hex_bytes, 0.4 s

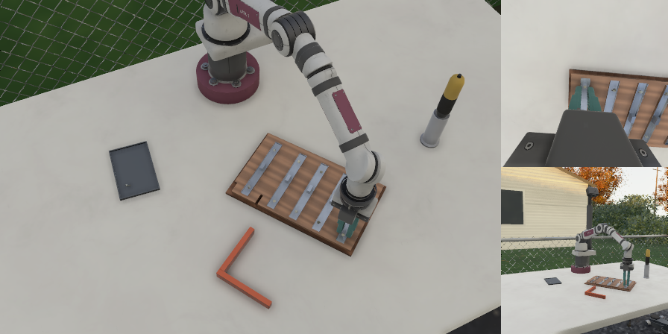R 208 1034 534, 0 100 -1, -86 0 50, 11. Camera 1071, 0 83 56, 100 0 0

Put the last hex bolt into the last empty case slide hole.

89E90A7598517B8870CAB
